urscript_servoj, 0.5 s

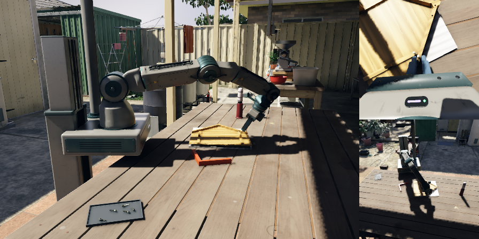R joints -5 76 28 44 -5 85 -132, 643 235 48, -44 24 -87, 48 88 0, 13. Torso joints 504. Base. Camera 339 -1122 451, -2 97 -25, 100 2 -1
servoj([-0.0929, 1.3226, 0.4842, 0.7598, -0.0935, 1.4769, -2.3057])
rq_move(225)
set_torso([0.504])
set_base([0.000, 0.000, 0.0000])

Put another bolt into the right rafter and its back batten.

servoj([-0.0904, 1.3081, 0.4862, 0.7676, -0.0916, 1.4840, -2.3021])
rq_move(215)
set_base([0.000, 0.000, 0.0005])
